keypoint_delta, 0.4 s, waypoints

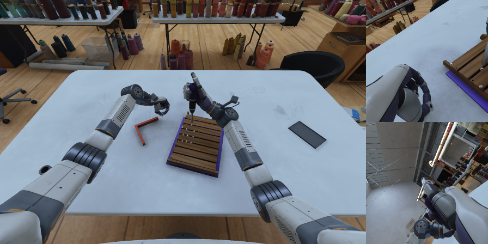R -9 384 489, -94 -27 -19, -13 -23 96, 0, tips 65 97 78, 21 40 81, 5 39 78, -11 37 74, -29 45 71. L -92 594 564, 30 94 -17, -50 0 -87, 0, tips 18 -41 106, 20 -52 107, 7 -45 62, -10 -43 56, -22 -42 51. Base. Head 0 49. Camera 648, 0 76 65, 100 0 0

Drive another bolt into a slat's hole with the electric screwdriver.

R500505499499500500499500500t499499502i500500496m500502494r500502494l500500499 L500500500t501495497i500505498m500500500r500500500l500500500 B500500500 E501500
